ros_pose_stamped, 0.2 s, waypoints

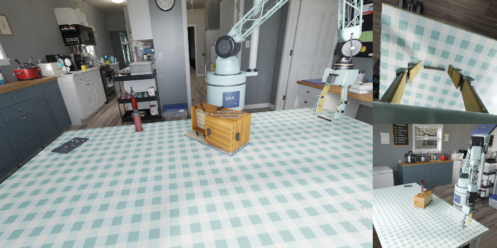R 449 466 43, 1 -7 -100, 99 14 0, 95. Base. Camera 1327 -423 430, -92 7 -39, 10 99 -6
pose: {position: {x: 0.4493, y: 0.4659, z: 0.0425}, orientation: {x: 0.654, y: 0.755, z: -0.022, w: 0.026}}
gripper: {position: 0.0948}
base: {forward: 0.0000, left: 0.0000, turn_left: 0.000}

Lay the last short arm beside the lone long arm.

pose: {position: {x: 0.4502, y: 0.4664, z: 0.0315}, orientation: {x: 0.654, y: 0.756, z: -0.020, w: 0.026}}
base: {forward: 0.0000, left: 0.0001, turn_left: 0.000}
